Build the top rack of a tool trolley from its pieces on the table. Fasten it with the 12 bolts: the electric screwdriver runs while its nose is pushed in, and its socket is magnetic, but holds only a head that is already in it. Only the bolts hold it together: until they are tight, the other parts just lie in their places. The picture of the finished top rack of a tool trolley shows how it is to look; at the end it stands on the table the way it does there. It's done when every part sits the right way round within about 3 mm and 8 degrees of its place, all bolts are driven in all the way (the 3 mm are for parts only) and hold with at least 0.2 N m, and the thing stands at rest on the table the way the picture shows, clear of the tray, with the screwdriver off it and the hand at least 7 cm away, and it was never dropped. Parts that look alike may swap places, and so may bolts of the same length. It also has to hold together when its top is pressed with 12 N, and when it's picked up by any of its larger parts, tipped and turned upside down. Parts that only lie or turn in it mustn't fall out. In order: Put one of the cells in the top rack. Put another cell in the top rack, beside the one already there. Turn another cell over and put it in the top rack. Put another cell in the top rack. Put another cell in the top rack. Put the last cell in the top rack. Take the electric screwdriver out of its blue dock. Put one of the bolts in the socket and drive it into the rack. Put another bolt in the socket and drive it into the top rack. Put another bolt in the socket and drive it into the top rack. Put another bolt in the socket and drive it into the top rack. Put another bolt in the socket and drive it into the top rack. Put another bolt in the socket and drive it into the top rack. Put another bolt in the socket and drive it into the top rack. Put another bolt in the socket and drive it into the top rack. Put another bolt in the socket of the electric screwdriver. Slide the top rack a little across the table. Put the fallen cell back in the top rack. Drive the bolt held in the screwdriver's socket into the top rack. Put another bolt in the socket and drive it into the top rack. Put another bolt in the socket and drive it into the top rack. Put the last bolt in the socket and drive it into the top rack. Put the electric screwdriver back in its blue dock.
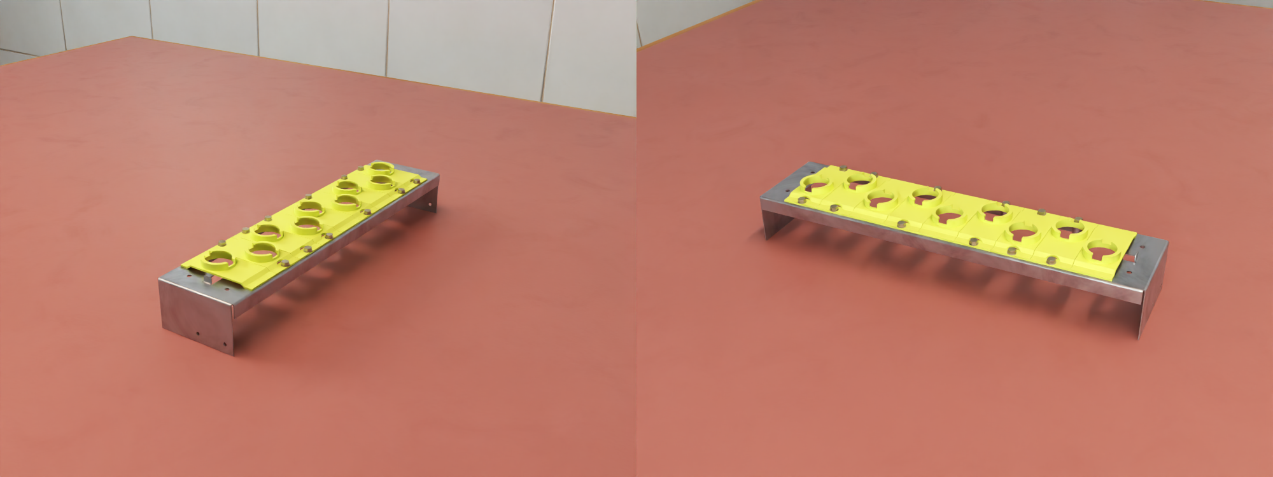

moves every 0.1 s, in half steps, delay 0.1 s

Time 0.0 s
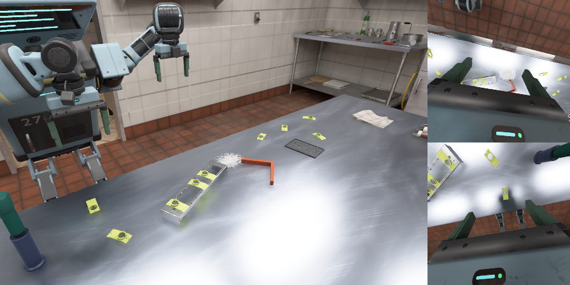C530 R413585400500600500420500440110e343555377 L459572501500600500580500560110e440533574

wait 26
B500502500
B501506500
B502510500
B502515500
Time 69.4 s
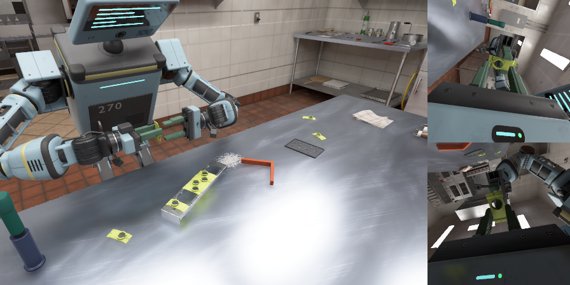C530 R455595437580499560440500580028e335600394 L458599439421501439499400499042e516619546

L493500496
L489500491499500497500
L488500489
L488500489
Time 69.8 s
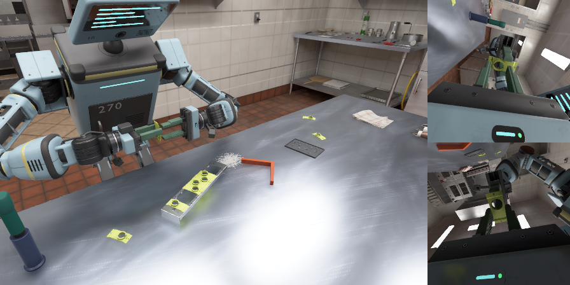C530 R455595437580499560440500580028e335600394 L456599438421502439498400499033e516619544

L489500491
L492500494
L493500496500502500500
hold
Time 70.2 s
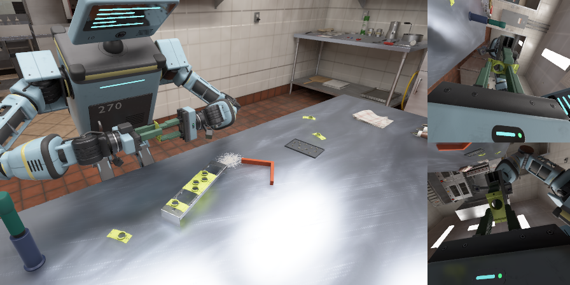C530 R455595437580499560440500580028e335600394 L454599436421502439498400500033e516619542

hold
L500500500500500500487
hold
hold
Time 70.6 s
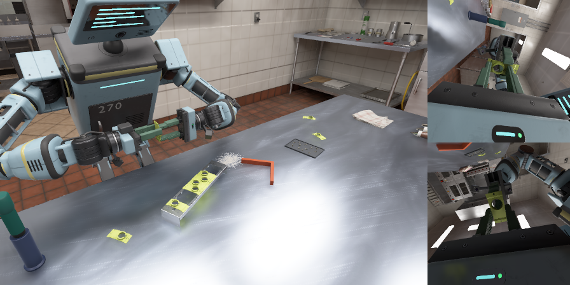C530 R455595437580499560440500580028e334600394 L454599436420502440498400500026e516619541

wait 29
R500500500500500500518
hold
hold
hold
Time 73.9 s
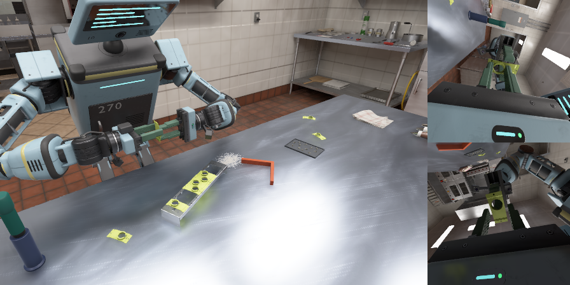C530 R455595437580499560440500580046e334600394 L454599436420502440498400500025e516619541

R498500499
R493500493 L507502504
R484500487 L512504508504498501500
R471500478e469490503 L516506506514498500500
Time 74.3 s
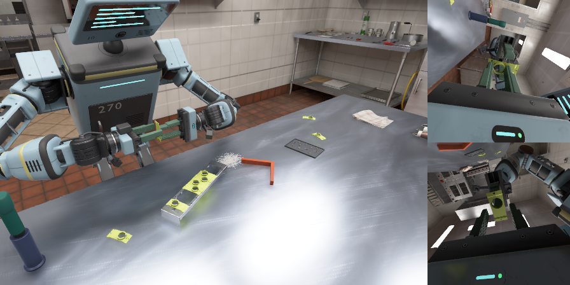C530 R454595436580499560440500580046e334600394 L455599436420502440498400499025e516619542

R460502471499500502500 L519510501526498501500
R451506462494500508500 L521518490542496499500e534444492
R445514456487500516500 L518526481554492498500
R440524453477500528500 L517530475562488498500
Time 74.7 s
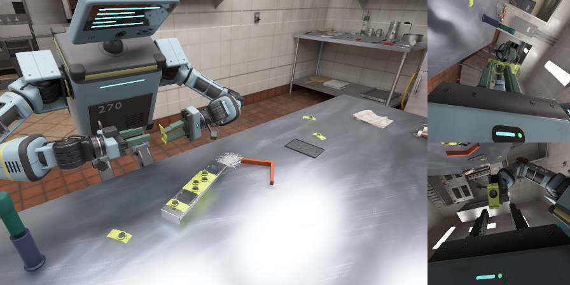C530 R444596429580505560440500580046e325596395 L459602435422517440498403475025e520612542

R438534449469498539500 L515532474563484499500
R435540447465498549500 L517528475562482498500
R434544444462500554500 L517526475560478497500
R435542442460500553500 L518528473561474495500e508440445
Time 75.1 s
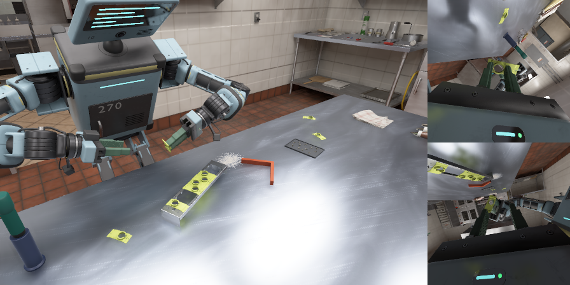C530 R430604418572543555440500580046e314581395 L462609430430546445503425434025e525599533

R435540442461500551500 L518530473559470494500
R431540442460500553500 L518528473558466493500
R427540440456500555500e508466496 L517528475556462492500
R427538437456500555500 L517526475551460488500
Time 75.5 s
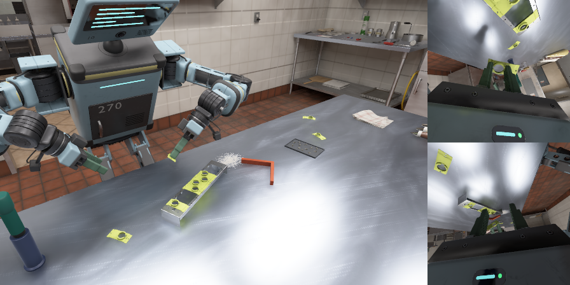C530 R415613405547581535440500580046e312572395 L466615424444571457520461410025e526587521

R427534440459498554500 L518526476548460486500
R433530446464498550500 L518524476546458485500
R445524453469500542500 L518524476544454484500
R462516467477500530500 L519524479541454482500e465460438
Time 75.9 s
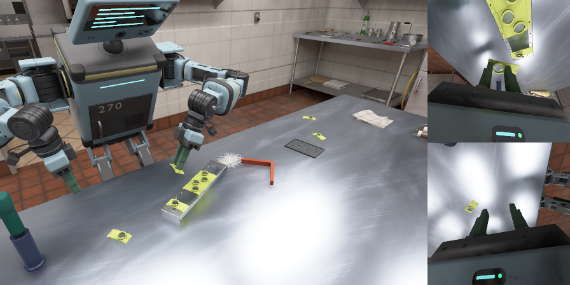C530 R399620392512599509440500580046e315567394 L470621419464589472546490412025e521579507

R476510482486498517500 L519522479535454480500
R490506493494498508500 L520522477533450476500
L517526478531450475500
L515530481526458479500
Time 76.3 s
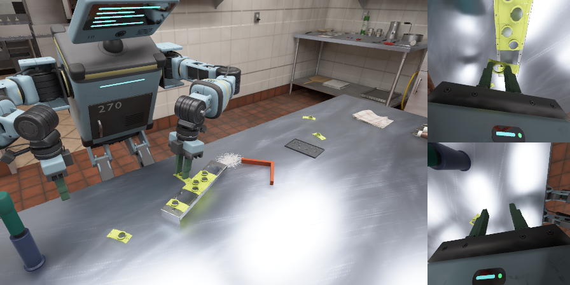C530 R395622388500600500440500580046e317566393 L474626414487599489575502434025e512572493

L512536486518468483500
L507538493511480488500
L502534497504490493500
L501528498
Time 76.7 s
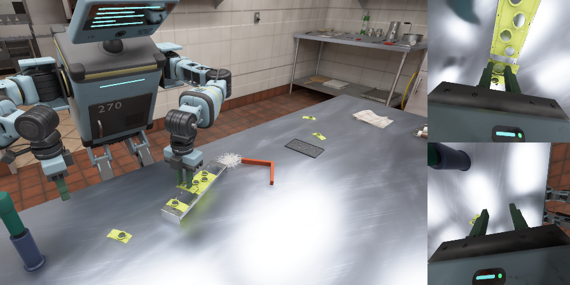C530 R395622388500600500440500580046e318566393 L476634411500600500587500451025e503572484

L498518499
L500508500
hold
L500500500
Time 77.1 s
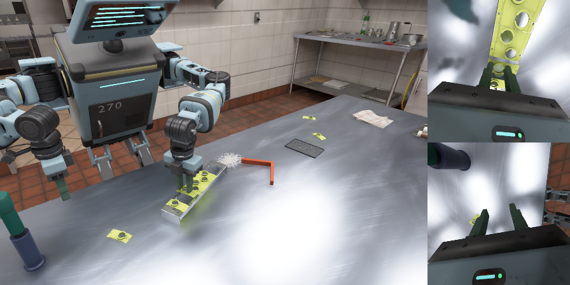C530 R395622388500600500440500580046e318566393 L476637411500600500588500452025e503574483

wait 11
L500500500500500500508
L500504500e499494497
L500510500
L500512500500502500500
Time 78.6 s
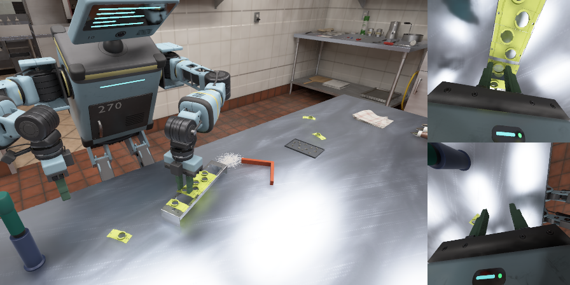C530 R395622388500600500440500580046e318566393 L476638411500600500588500452025e503574483

L500510500
L500508500500500500508
L500506500
L500504500
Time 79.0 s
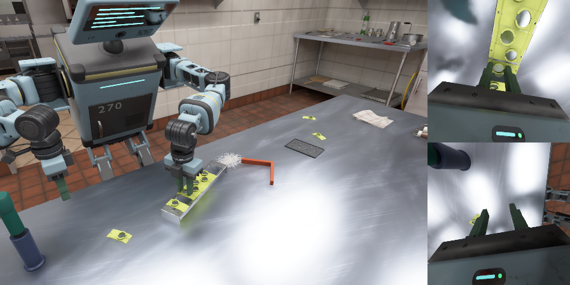C530 R395622388500600500440500580046e318566393 L476640411500600500587500451025e502575483

L500502500
L499502502
L501502503
L502500504
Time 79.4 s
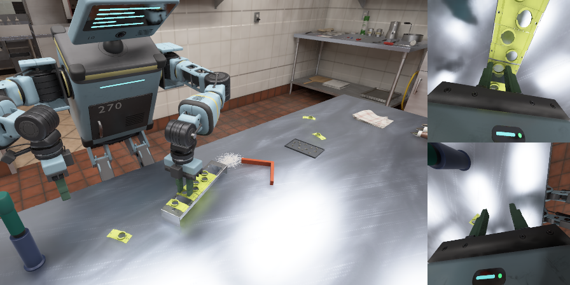C530 R395622388500600500440500580046e318566393 L476641411500600500587500451025e502575483

L502500504
L503500502
L502502501
hold
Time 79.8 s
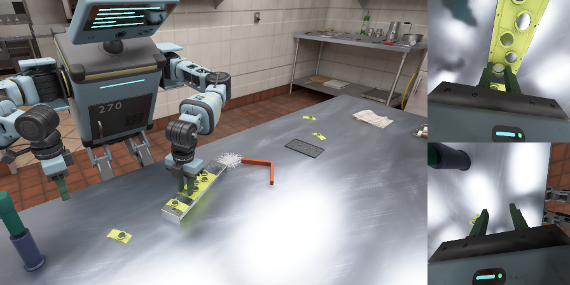C530 R395622388500600500440500580046e318566393 L477641412500600500587500451025e503575484

hold
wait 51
L500502500500500500504
L500500500
hold
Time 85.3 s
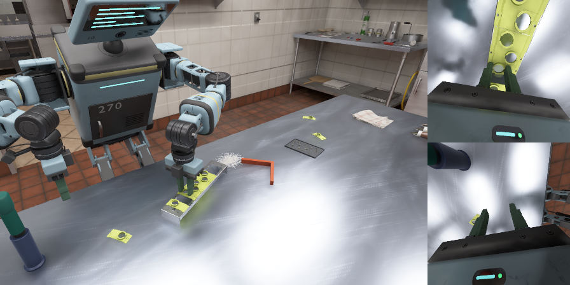C530 R395622388500600500440500580046e318566393 L477641412500600500587500451025e503575484

hold
L500500500500500500514
L500500500500500500503
hold
hold
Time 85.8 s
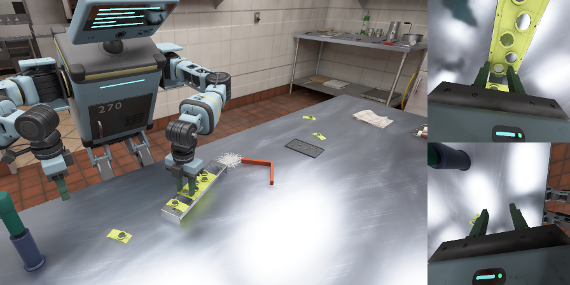C530 R395622388500600500440500580046e318566393 L477641412500600500587500451030e503575484

L500498500
L500494500
L500490500500500500505
L500482500
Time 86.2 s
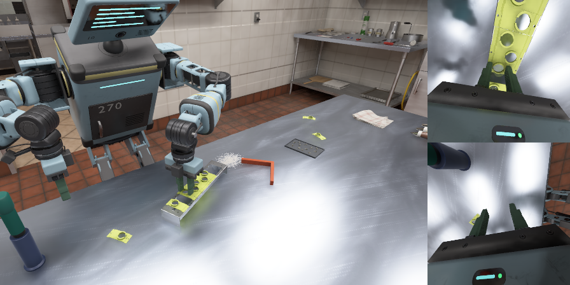C530 R395622388500600500440500580046e318566393 L477640412500600500587500451028e503575484

L500472500
L500462500
L502458501
L502464501
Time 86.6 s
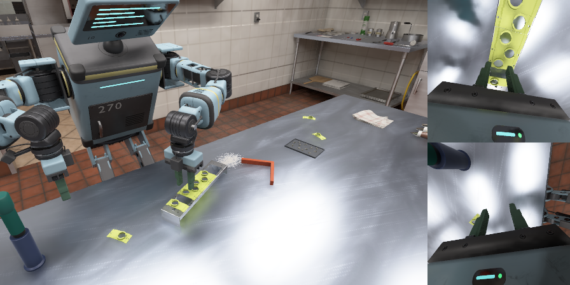C530 R395622388500600500440500580046e318566393 L477633412500600500587500451033e504572484

L500474500
L500488500
L501496498
hold
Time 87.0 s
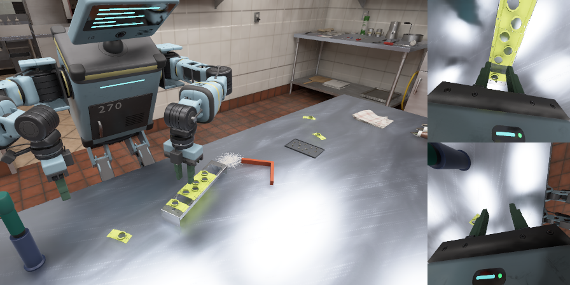C530 R395622388500600500440500580046e318566393 L477628412500600500587500451033e504569484

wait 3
B500501500
B500506500
B500511500
B500517500
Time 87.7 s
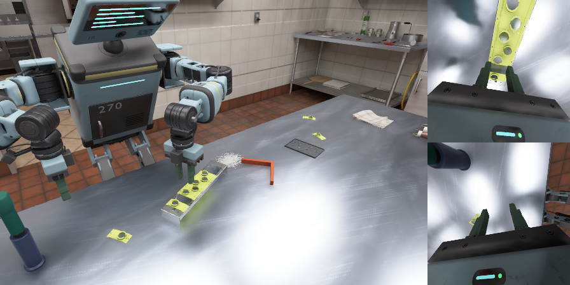C530 R395622389500600500440500580046e319566393 L477628412500600500587500451033e505569485

B500522500
B500526500
B500529500
B500532500
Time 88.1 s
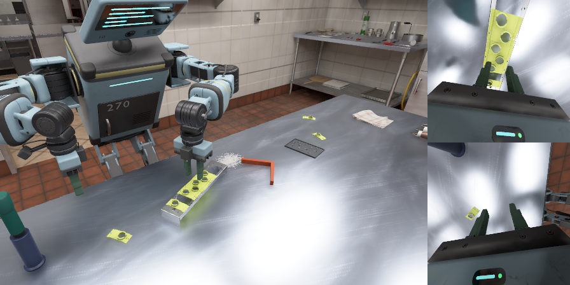C530 R403622394500600500440500580046e326566399 L485628418500600500587500451033e512569490

B500534500
B500536500
B501536500
B501535500
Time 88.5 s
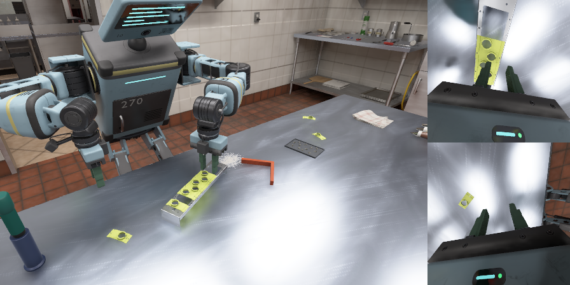C530 R415622403500600500440500580046e338566408 L497628427500600500587500451033e524569499

B500533500
B500530500
B500527500
B500523500
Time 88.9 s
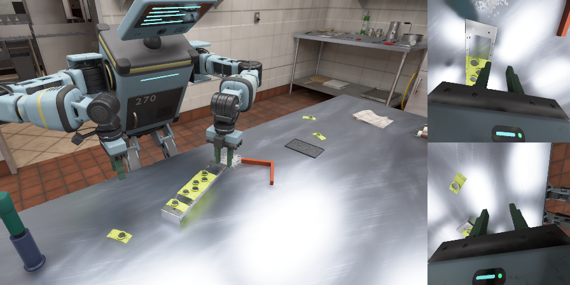C530 R427622412500600500440500580046e350566417 L509628436500600500587500451033e536569508

L498500499 B500519500
B500514500
B500508500
hold
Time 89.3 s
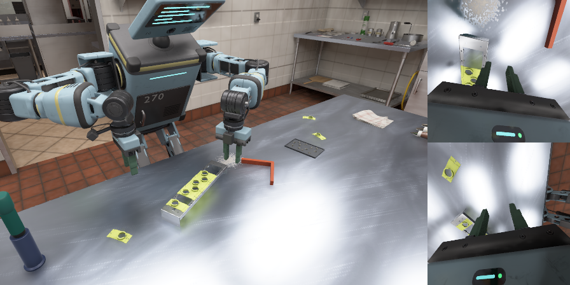C530 R434622417500600500440500580046e357566422 L516628441500600500587500451033e543569513

hold
hold
hold
hold
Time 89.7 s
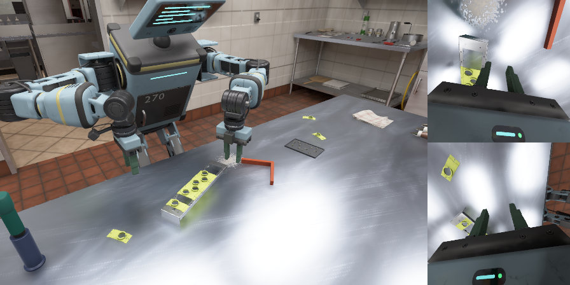C530 R434622417500600500440500580046e357566422 L516628441500600500587500451033e543569514

hold
hold
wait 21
L506500506
L512500515500500500509
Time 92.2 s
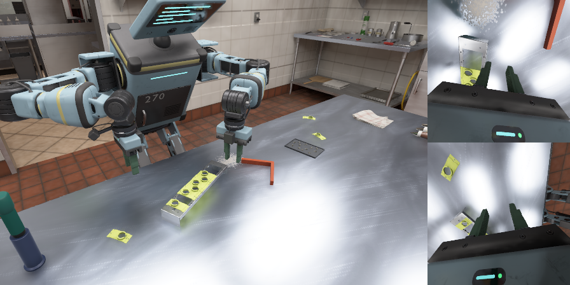C530 R434622418500600500440500580046e357566422 L516628441500600500587500451033e543569514

L527502532500498500500
L540502551
L552502563500498500500
L558502568500498500500e553496569
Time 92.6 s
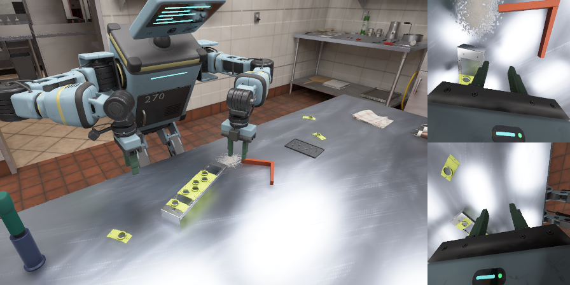C530 R434622418500600500440500580046e357566422 L522628448500600500588500452042e550570520

L560502572502498501500
L562502577502498501500
L564506581500496500500
L565504582500496500500e539496589
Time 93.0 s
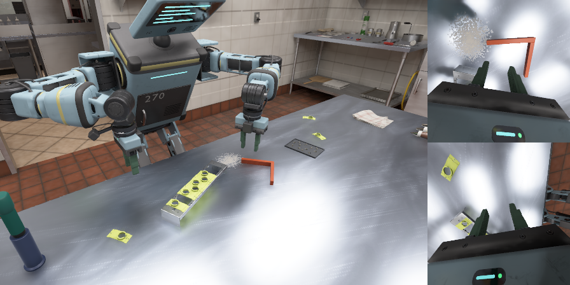C530 R434622418500600500440500580046e357566422 L535629464500600500589500453042e561569537

L563504578
L561502574502498501500
L562500573
L564502577501496498500e514498584
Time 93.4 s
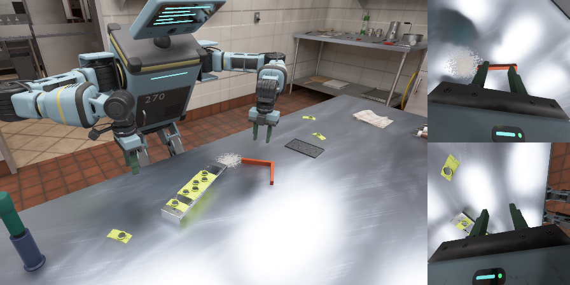C530 R434622418500600500440500580046e357567422 L549630481500600500590500456042e569570556

L565504579
L567504580500498500500
L565504582502498501500
L567504580502496501500
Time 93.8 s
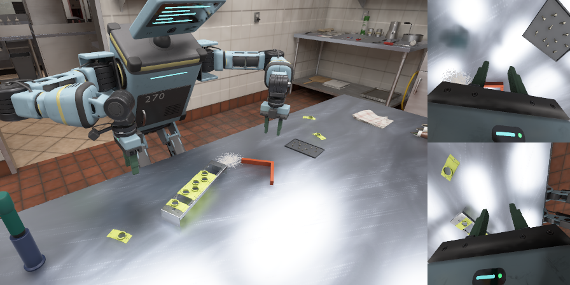C530 R434622418500600500440500580046e357566422 L564630499500600500590500457042e571570576

L565504579e492496577
L565504579500498500500
L563502578501496498500
L560502576
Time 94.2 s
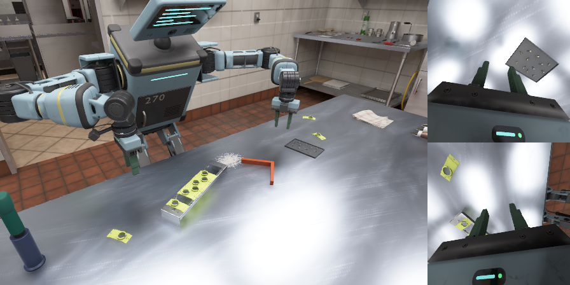C530 R434622418500600500440500580046e357567422 L578631517500600500591500459042e569570593

L560504576500498500500
L563502578500498500500e482496553
L567502580500496500500
L567502580
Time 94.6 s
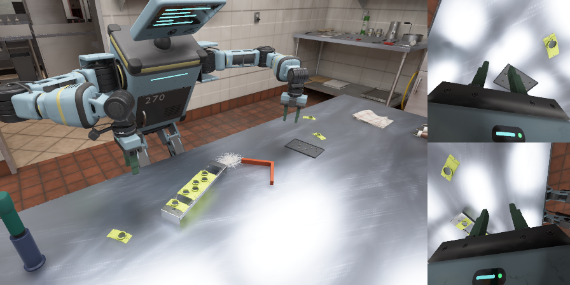C530 R434622418500600500440500580046e357567422 L592632534500600500592500461042e566571606

L563504578501498498500
L560502576501496498500
L560502576
L563504575500498500500
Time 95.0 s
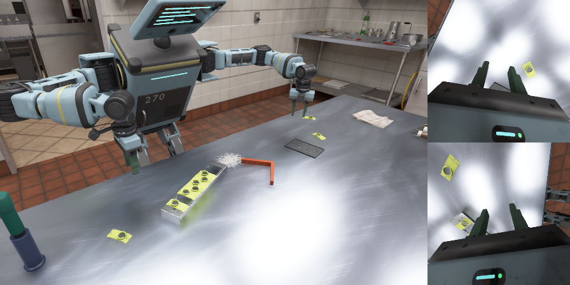C530 R434622418500600500440500580046e357567422 L606632551500600500593500463042e562571614

L566504578500498500500
L567504580501496498500
L565504579501496498500
L564504577
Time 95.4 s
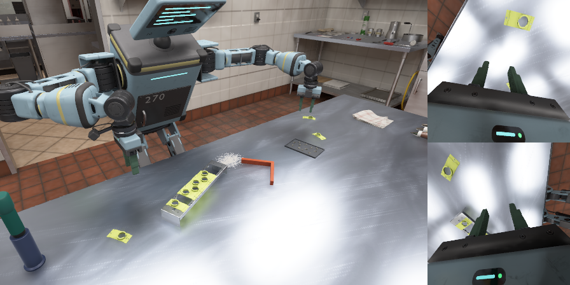C530 R434622418500600500440500580046e357567422 L621633568500600500594500465042e561571616

L555514565501498498500
L542526552
L528536533e511500481
L516542516
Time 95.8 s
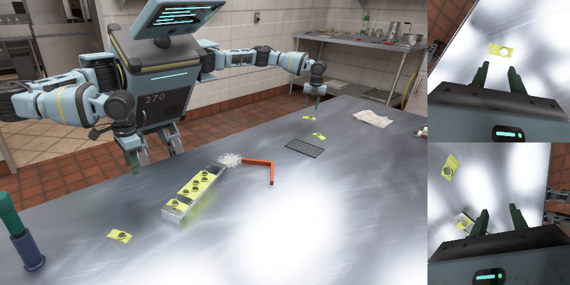C530 R434622418500600500440500580046e357567422 L632636583500600500594500467042e562572613

L506538506
L502530501
L500516500500498500500
L500506500
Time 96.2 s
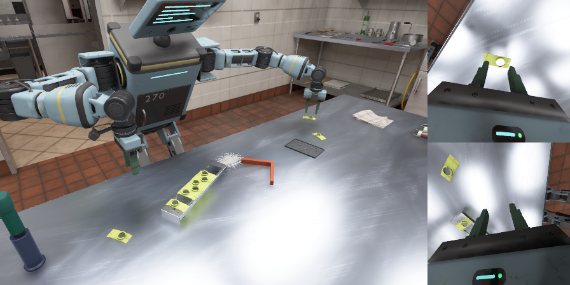C530 R434622418500600500440500580046e357566422 L635644585500600500594500467042e564573610

L500500500500500500500
hold
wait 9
L500500500500500500491
L503506499
